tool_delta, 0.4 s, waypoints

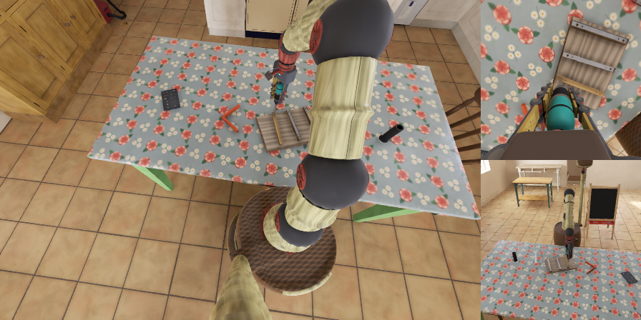R 181 699 639, 1 100 1, 54 1 -84, 34. Base. Camera 1632, 0 92 40, 100 0 0

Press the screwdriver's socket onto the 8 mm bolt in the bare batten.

R500500499500500500466 B500500500
